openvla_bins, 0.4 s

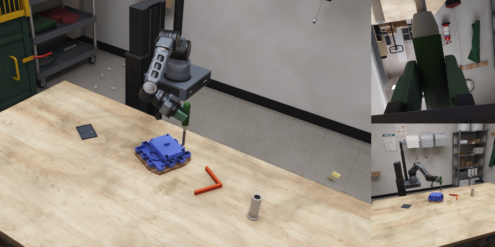R -4 -35 1786, 83 55 6, 28 -51 81, 30. Base. Camera 1964, 8 -83 -55

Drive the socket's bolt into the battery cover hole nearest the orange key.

128 133 130 128 128 128 0 128 128 128
